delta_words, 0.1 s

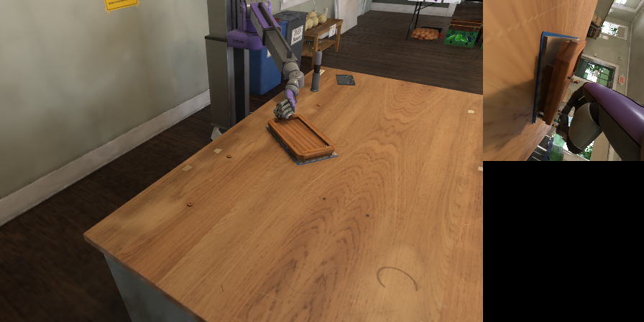R 133 644 1246, -83 40 -40, 43 0 -90, 0, tips 18 42 103, 20 54 102, 7 33 79, -8 29 71, -17 31 64. Base. Camera 698, -1 58 82, 100 2 0

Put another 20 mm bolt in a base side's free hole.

R right 0t500501500i500499499m500500500r500500499l500500500
